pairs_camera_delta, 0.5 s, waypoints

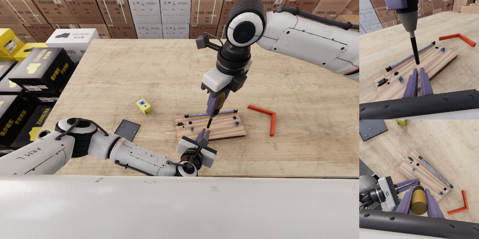R 118 -39 474, 0 52 86, 76 -56 33, 34. L 111 57 608, 38 -38 84, 89 38 -23, 9. Base. Camera 597, 0 -52 -86

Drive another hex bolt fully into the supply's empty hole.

R: position x=+0 y=-3 z=-5 grip=-10 | L: position x=-8 y=-3 z=-5 rotation rx=-2.8 ry=+0.8 rz=-2.5 grip=+1 | base forward=+0 left=+0 turn_left=+0.0
